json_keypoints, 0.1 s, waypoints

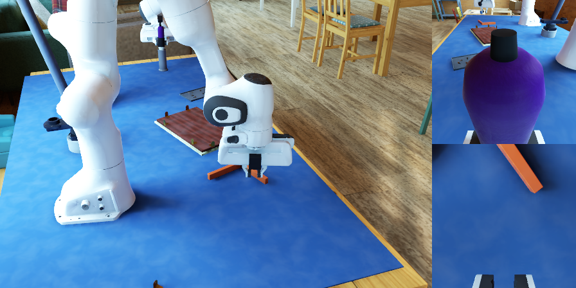R 456 -477 86, 0 2 -100, 93 -36 0, 18. L 425 694 140, -14 -95 -28, -99 14 4, 32. Camera 60 -1442 758, 25 84 -49, 96 -29 -2
{"right": {"points": [455.9, -479.7, 206.2, 438.7, -470.1, 86.3, 474.0, -483.6, 86.1]}, "left": {"points": [441.6, 808.1, 173.8, 399.0, 697.8, 140.6, 450.2, 690.8, 138.6]}}

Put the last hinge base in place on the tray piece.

{"right": {"points": [389.6, -557.1, 205.5, 373.4, -546.8, 85.5, 406.7, -564.7, 85.4]}, "left": {"points": [440.6, 808.2, 174.5, 414.8, 695.7, 140.0, 434.6, 693.1, 139.4]}}
